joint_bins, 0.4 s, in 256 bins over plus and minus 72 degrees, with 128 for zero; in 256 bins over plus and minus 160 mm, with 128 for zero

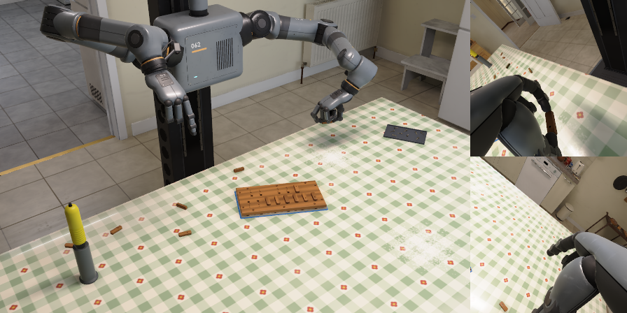R joints 46 122 -31 128 101 -56 37, 504 -360 346, 0 0 -100, 100 0 0, 71, tips 17 -13 122, 29 105 124, 6 44 75, -13 40 67. L joints 24 75 -23 113 114 -85 -74, 443 264 104, -1 0 -100, 33 94 0, 18, tips 17 -23 108, 26 -70 109, 6 -45 64, -14 -43 56. Torso joints 587. Base. Camera 1477 -869 950, -68 48 -55, 59 81 -2

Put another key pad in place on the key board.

128 128 128 128 128 128 128 188 128 128 128 128 128 128 128 128 128 128 128 128 133 121 116 145 100 159 186 8 128 128 128 128 128 128 128 128 128 128 128 128 128 128 128 128
